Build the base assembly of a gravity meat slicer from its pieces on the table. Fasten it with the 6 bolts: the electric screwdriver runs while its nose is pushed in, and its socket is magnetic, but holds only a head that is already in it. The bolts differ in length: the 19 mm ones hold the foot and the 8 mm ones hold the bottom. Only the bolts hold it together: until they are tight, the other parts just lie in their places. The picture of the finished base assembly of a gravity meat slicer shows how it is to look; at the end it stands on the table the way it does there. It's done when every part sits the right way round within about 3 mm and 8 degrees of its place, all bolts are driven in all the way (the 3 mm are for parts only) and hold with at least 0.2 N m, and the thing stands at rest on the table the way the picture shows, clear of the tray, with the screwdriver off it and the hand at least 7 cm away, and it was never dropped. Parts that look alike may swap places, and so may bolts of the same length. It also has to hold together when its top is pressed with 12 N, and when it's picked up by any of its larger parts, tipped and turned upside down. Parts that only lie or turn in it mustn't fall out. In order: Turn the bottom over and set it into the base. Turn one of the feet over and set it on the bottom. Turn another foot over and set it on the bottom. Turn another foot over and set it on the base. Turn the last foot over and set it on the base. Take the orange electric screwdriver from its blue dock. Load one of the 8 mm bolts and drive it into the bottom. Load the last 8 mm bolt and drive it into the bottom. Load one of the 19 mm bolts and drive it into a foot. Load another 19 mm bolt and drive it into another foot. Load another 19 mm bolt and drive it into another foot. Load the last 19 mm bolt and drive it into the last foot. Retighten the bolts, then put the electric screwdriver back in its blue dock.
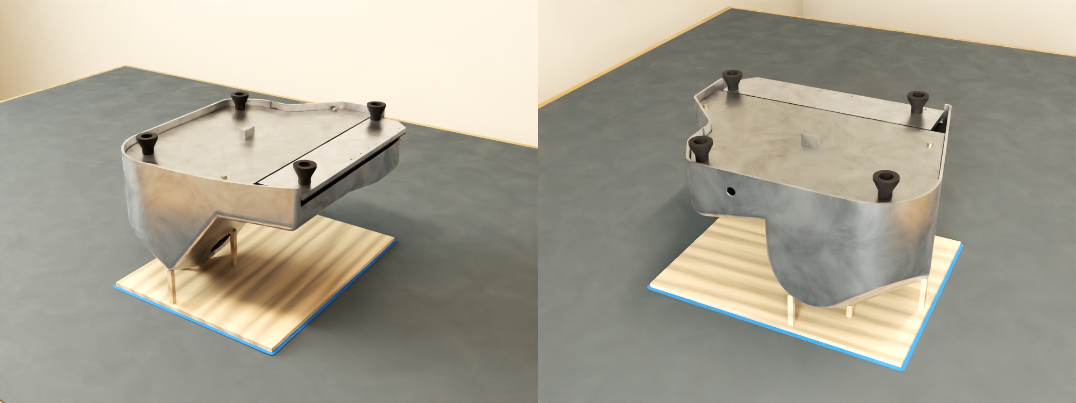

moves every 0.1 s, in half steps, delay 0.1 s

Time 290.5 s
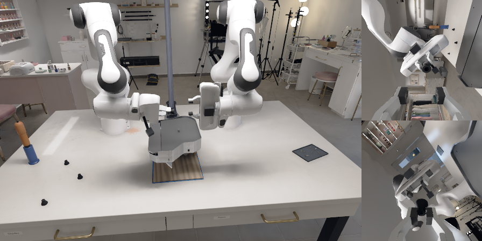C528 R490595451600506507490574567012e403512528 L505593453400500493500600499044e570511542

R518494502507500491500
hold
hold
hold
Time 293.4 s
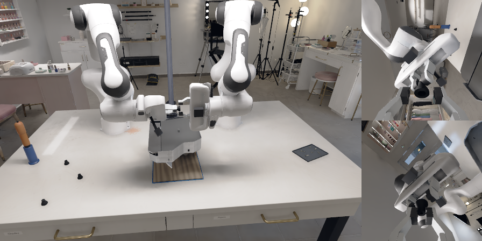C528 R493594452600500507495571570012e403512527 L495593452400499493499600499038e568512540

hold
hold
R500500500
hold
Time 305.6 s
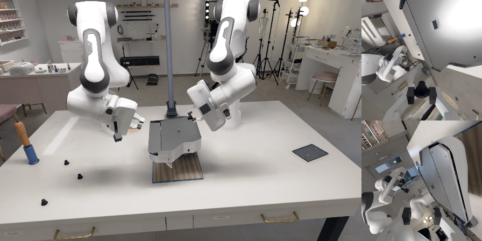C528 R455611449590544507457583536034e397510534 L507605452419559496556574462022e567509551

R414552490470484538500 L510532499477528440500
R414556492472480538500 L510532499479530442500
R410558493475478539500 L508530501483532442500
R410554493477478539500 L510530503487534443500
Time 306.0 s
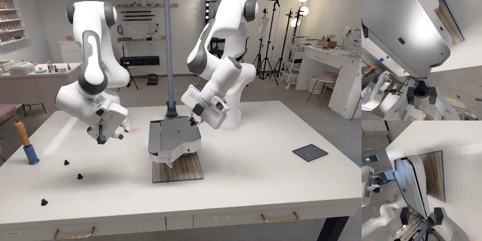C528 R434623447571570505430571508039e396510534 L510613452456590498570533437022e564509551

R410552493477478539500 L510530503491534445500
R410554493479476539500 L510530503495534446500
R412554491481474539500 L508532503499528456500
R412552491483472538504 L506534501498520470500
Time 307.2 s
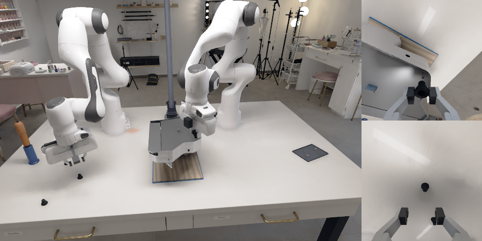C528 R381654441501600500417501444043e391516514 L513626453500600500556500417022e563512540

R496524498
hold
R500500498498500500496
R500500500
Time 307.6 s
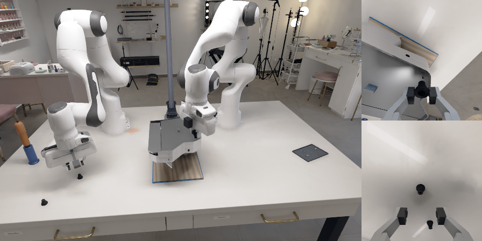C528 R381657441500600500418500443046e391518511 L513626453500600500556500417022e563512540

hold
hold
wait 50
R500500500500500500496
R502508500 L502504500
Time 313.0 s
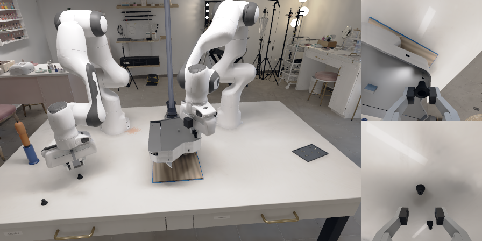C528 R381657441500600499418500443042e391518511 L513626453500600500556500417022e563512540

R504520500500500500491 L504508498
R504532502 L504510498
R504536500 L502510500
R504536502 L500508500
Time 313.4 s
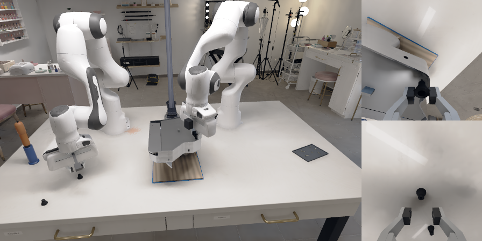C528 R381663441500600500418500443033e391521506 L513628453500600500556500417022e563512539

R502530502 L500506500
R500524500 L500504500
R498520498500500500503
R498514500
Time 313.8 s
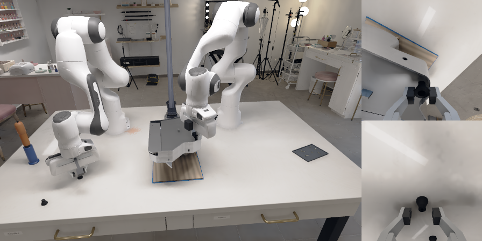C528 R382668441500600500418500443033e390524502 L513629453500600500556500417022e563513538

hold
hold
R500500500500500500464
hold
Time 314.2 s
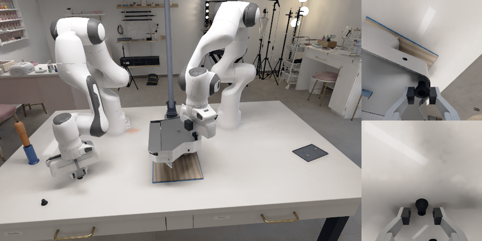C528 R382670441500600500418500443036e390525501 L513629453500600500556500417022e563513538

hold
hold
hold
hold
L500500500502500498514
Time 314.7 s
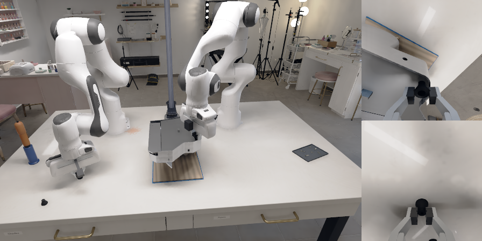C528 R382670441500600500418500443012e390525501 L513629453500600500556500417022e563513538

L500500500502500498512
L500500500500500500500
hold
L500500500
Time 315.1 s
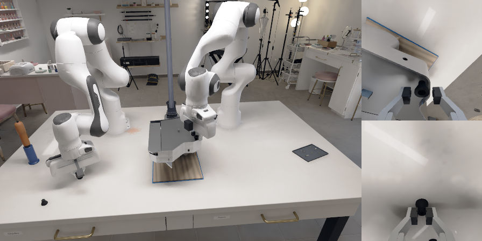C528 R382670441500600500418500443012e390525501 L513629453500600501556500417034e563513538

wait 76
R500496500 L500496500
R500484500 L500484500
R500470498 L500468500500498502500
R504456498500502498500 L500456498499496506500
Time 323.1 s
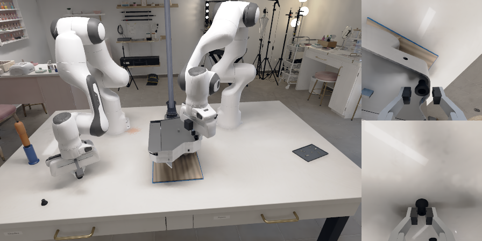C528 R381667441500600499418500443012e390523503 L513627453500600501556501417034e563512540

R512448501501506494500 L500452498500490516505
R531438502502514484500 L498458498502478532500
R547430504505522475500 L496468498502470546503
R559422505506526469500 L496470500504466552500
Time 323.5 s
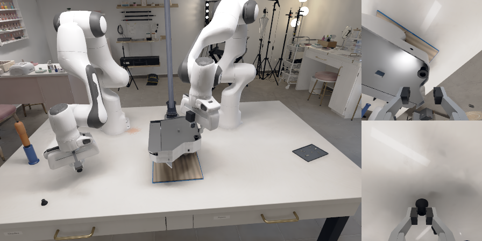C528 R385658441506600500415505448012e390518512 L513618452487599500562508422039e563510546

R565422506508526467500 L496468502509464555500
R575428507510526465500 L496468502513466557500
R581436506512528464500 L498468500517468558503
R587442505514526464500 L498468500519470558500
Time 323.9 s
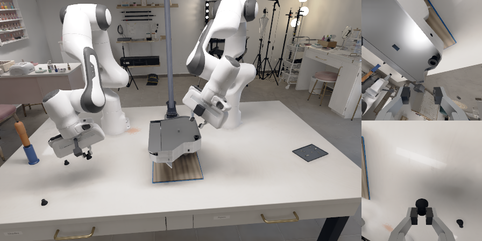C528 R401640443532595502410531470012e393511528 L512611453445583497570544444037e566509553

R591448505516526464500 L496466500523472558504
R594452507518524464500 L496466500525476557500
R594456509518522464500 L498466500527480559500
R594456507520522465500 L498464502531484559500
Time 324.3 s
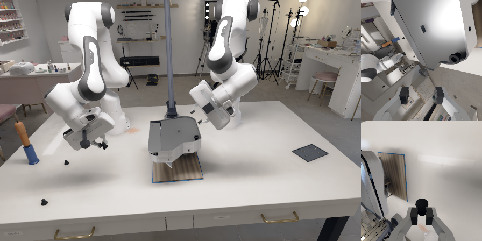C528 R420629445556583504417556492012e395510533 L511603453416553494552579467041e568509553

R592456507522522465500 L500464500531486559500
R592454507522520465500 L500464500531490557500
R592456509522518465500 L500470500531494553503
R594456511524516465500 L490480501523498540500
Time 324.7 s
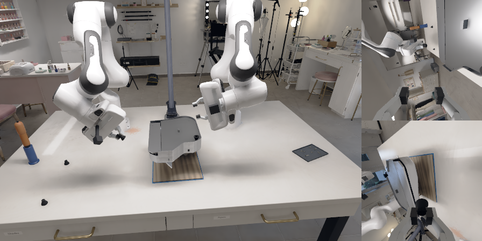C528 R439619446575566505434574515012e397510535 L511596453401516493516598490041e570510547

R594456511526516465500 L478490501515502526500
R592458513528514464500 L470496500508502513500
R590458513528512464500 L472498499
R590458509528512466500 L482500500
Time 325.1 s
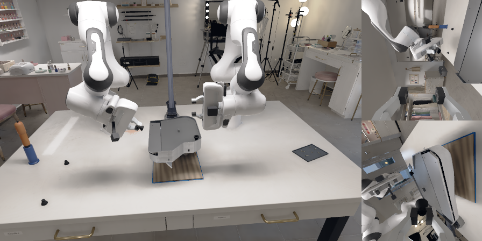C528 R459610449590544507457582537012e399510535 L507593452400500493500600500044e570511543

R591456505530510466500 L494500501
R592456507530508466500
R590458507530506466500
R581460506526504469500
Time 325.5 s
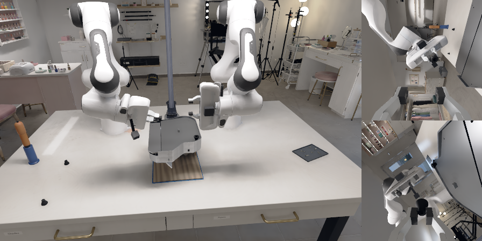C528 R479601451598520507480580557012e401511531 L505593453400500493500600500044e570511543

R569468506523502475500
R549476502518502482500
R530486500511500489500
R516494500505500493500
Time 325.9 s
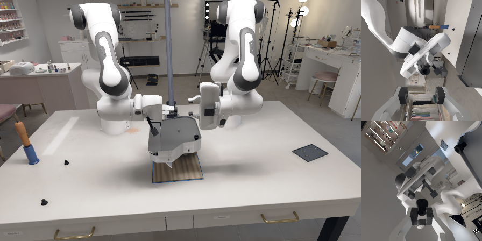C528 R491594452600502507493572569012e403512527 L505593453400500493500600500044e570511543

hold
hold
hold
hold
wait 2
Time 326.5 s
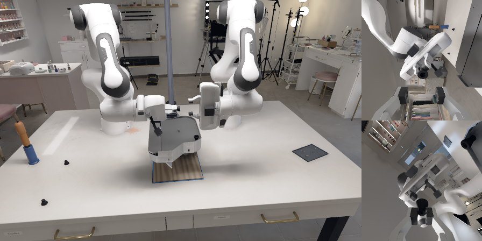C528 R493594452600500507495571570012e403512527 L505593453400500493500600500044e570511543

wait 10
L498500500500500500497
L486502500500500500507
L473502497500500500504
L463502496
L461502497
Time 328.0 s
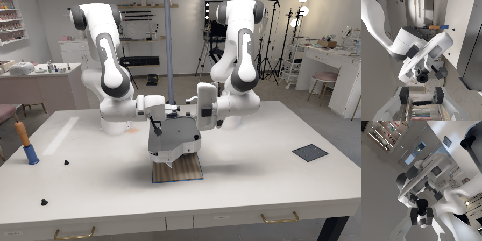C528 R493594452600500507494571570012e403512527 L500594452400500493500600499040e569511541

L466502500
L476502499
L486500500
hold
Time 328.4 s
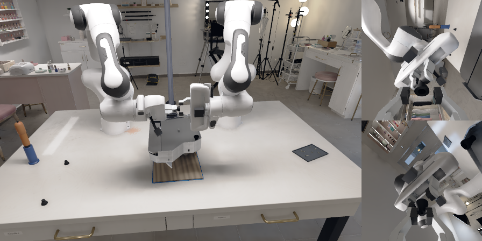C528 R493594452600500507494571570012e403512527 L494594452400500493500600500038e567512540

hold
L500500500500500500462
hold
hold
hold
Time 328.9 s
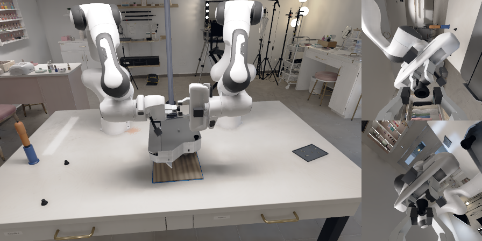C528 R493594452600500507495571570012e403512527 L494594452400500493500600500023e567512540

hold
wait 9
R500500500500500500518
hold
hold
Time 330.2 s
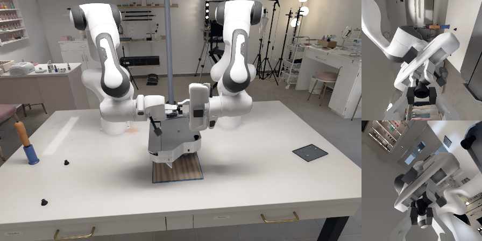C528 R493594452600500507495571570023e403512527 L494594452400500493500600500022e567512540

hold
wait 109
R492500499 L508500501
R480500498 L522500501
R459502497498500502500 L535500506498500496500
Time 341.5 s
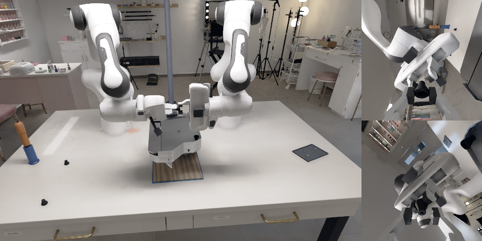C528 R492594452600500507495571570030e403512527 L496594452400500493500600500022e568511541

R441508499493500507500 L540504513495500491500
R424518503488500514504 L533514526487502477500
R414532506478498521500 L517524540477504460500
R410542509473496527500 L504530550471508447500
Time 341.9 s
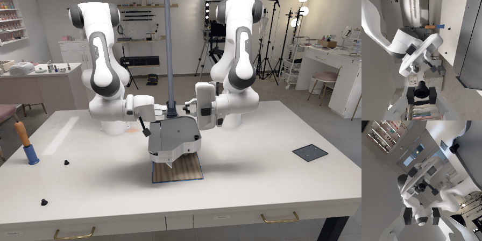C528 R478597452599508507489575565032e400510532 L503596456401511493512599492022e569509550

R411546511473494529500 L501532554469510441500
R413546511474494531500 L501532554469514441500
R413548511474492531500 L503532556471518441500
R410548509474490531500 L505534556472522439500
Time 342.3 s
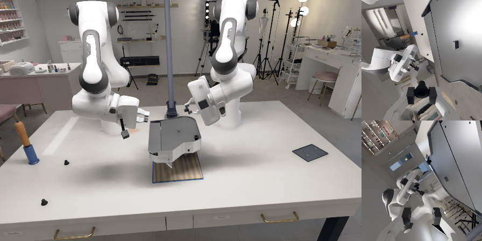C528 R459606454595530506470583548034e397509538 L504603468413549495548582469022e567509567

R411546511476488531500 L505534556472524439500
R411546511476488531500 L505534556477528440500
R411546511476488531500 L505532558481530442500
R411548513476486531505 L503532560483532442500
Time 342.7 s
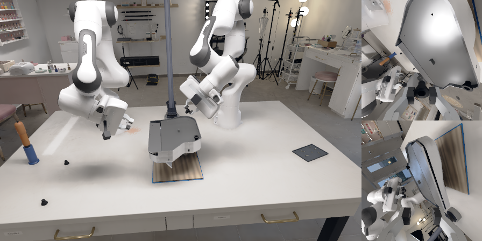C528 R439616456585552506449581528034e396509541 L505610480441581497569548446022e565510580

R411548513478484533500 L503530560487534441500e476516553
R409548513480482533500 L503530558491536443500
R409546511480482533497 L505528554495536446500
R408544509480482533500 L505528544497530456500
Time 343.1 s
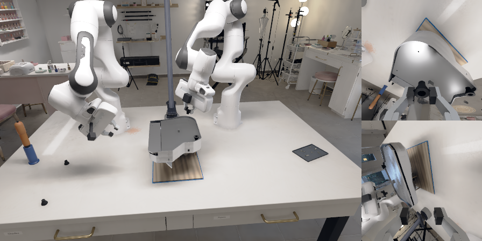C528 R420626459571570505430571508039e394509542 L506617492480598499565513425022e560513589

R410544509482480532500 L504530530500520470500
R408546509484478532500 L502532518502512482500
R409546511484478532500 L501532508
R409544511486478532503 L498524502
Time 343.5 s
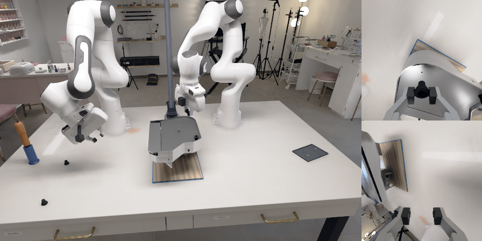C528 R400636461553585504416553487036e393509540 L507624498500600500555500417022e558513587

R409544511488476532500
R408544509488476532504
R408544509490476533500
R409544511490476533500
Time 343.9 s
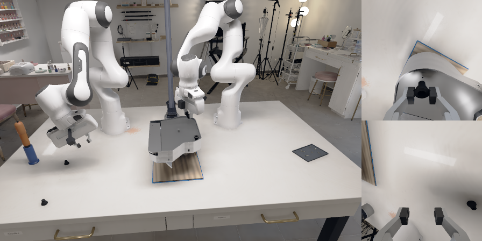C528 R381645463532595502411531467040e390510535 L506626498500600500556500417022e557513585

R409544511492474533500
R413542511494476531500
R423540511495478529505
R439532509497484523500
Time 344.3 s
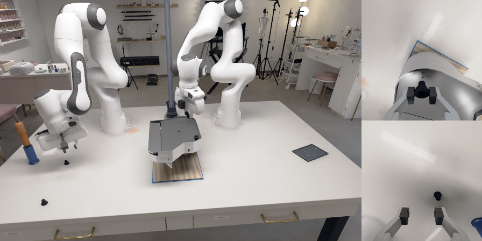C528 R361653465510600501414509450045e384512526 L506626498500600500556500417022e557513585

R458522505498488516497
R476512503499494510500
R490506501498498504500
R498502500
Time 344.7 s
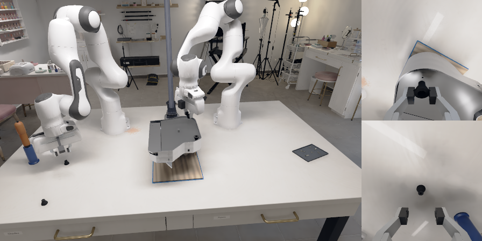C528 R354657466500600500417500444042e382514522 L506626498500600500556500417022e557513585

hold
hold
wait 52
R502504500500500500496 L502504500
R502514500 L502510500
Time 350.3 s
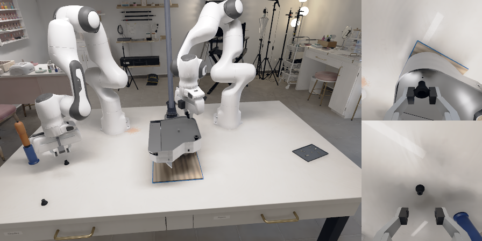C528 R354658466500600499417499444042e382514522 L506626498500600500556500417022e557513585

R504526502500500500491 L502514498500500502500
R502536500 L500512498
R502536500 L500508500
R502532502 L500506500
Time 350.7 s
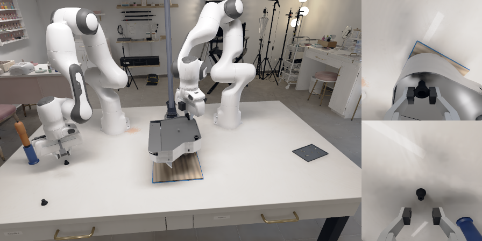C528 R354664466500600499417499444033e379517515 L507628498499600501555501417022e557512583

R502526500 L502506500
R500524500
R498516500500500500503 L500502500
hold
